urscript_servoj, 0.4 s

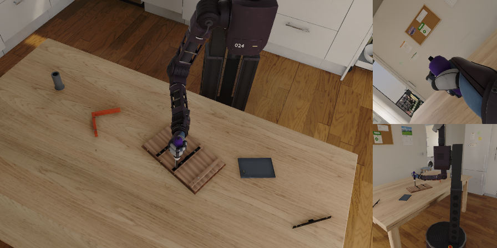R joints -6 20 -4 94 54 16 54, 520 -238 194, 83 54 13, 53 -84 12, 0, tips 30 51 87, 16 29 63, 4 27 62, -7 23 58, -18 24 54. Torso joints 733. Base. Camera 1176 -297 1208, -62 5 -79, 1 100 6
servoj([-0.1087, 0.3494, -0.0678, 1.6468, 0.9377, 0.2868, 0.9393])
rq_move(255)
set_thumb([0.030, 0.051, 0.087])
set_index([0.016, 0.029, 0.063])
set_middle([0.004, 0.027, 0.062])
set_ring([-0.007, 0.023, 0.058])
set_little([-0.018, 0.024, 0.054])
set_torso([0.733])
set_base([0.000, 0.000, 0.0000])

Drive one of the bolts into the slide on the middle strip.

servoj([-0.1059, 0.3518, -0.0790, 1.6326, 0.9366, 0.3010, 0.9490])
set_thumb([0.028, 0.061, 0.081])
set_index([0.016, 0.038, 0.042])
set_middle([0.005, 0.039, 0.047])
set_ring([-0.008, 0.035, 0.043])
set_little([-0.016, 0.034, 0.040])
set_base([0.000, 0.000, 0.0003])
